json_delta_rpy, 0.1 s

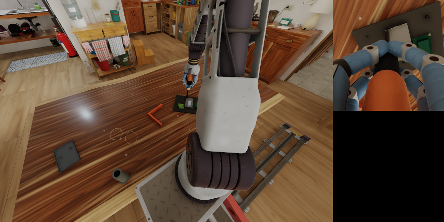R 712 -337 907, -2 0 -100, -88 -48 2, 0, tips 20 -6 145, 18 6 146, -18 6 146, -18 -10 145. Base. Head -34 50. Camera 277 147 1373, 53 -36 -77, -56 -83 0

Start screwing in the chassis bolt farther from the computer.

{"arm": {"position": {"x": 0.9, "y": 0.4, "z": -0.5}}}
